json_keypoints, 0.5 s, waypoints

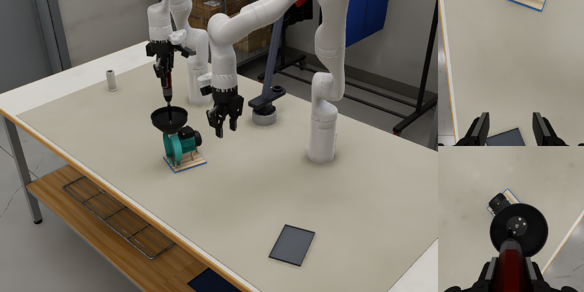R 444 -52 336, 0 2 -100, 87 50 1, 30. L 472 260 280, 0 0 -100, -100 0 0, 51. Camera 1416 1238 1095, -57 -61 -54, -71 70 -4
{"right": {"points": [443.4, -53.9, 455.9, 422.2, -64.4, 335.6, 465.5, -39.4, 336.2]}, "left": {"points": [471.4, 259.4, 400.3, 436.6, 260.0, 280.1, 507.2, 260.0, 280.4]}}

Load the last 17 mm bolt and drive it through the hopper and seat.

{"right": {"points": [443.2, -53.8, 445.8, 426.7, -61.7, 325.6, 460.7, -42.1, 326.1]}, "left": {"points": [471.1, 259.4, 400.2, 436.3, 260.0, 280.0, 506.9, 260.0, 280.3]}}
